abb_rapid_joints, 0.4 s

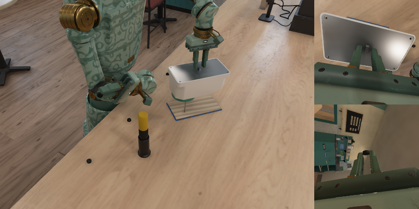R joints 20 4 6 118 44 98 87, 386 -477 282, -15 -92 36, 49 24 84, 16. L joints 108 -7 -86 61 128 -112 63, 546 -88 218, 5 -5 -100, -66 -75 0, 24. Torso joints 245. Base. Camera 834 -935 786, -37 65 -66, 87 50 1
T_ROB_R: MoveAbsJ [20.4,4.1,5.6,118.1,44.0,98.3,87.1], vmax, fine, tool0;
T_ROB_R: g_MoveTo 16.3;
T_ROB_L: MoveAbsJ [107.6,-6.7,-85.8,60.6,128.3,-112.3,62.6], vmax, fine, tool0;
T_ROB_L: g_MoveTo 24.4;
Set_torso [244.5];
Set_base [0.0,0.0,0.0];

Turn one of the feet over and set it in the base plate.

T_ROB_R: MoveAbsJ [13.7,13.5,-5.0,114.3,25.3,104.1,109.9], vmax, fine, tool0;
T_ROB_R: g_MoveTo 0.0;
T_ROB_L: MoveAbsJ [109.4,-6.4,-81.8,59.6,135.2,-113.9,62.0], vmax, fine, tool0;
T_ROB_L: g_MoveTo 28.4;
Set_base [0.0,-0.2,0.0];
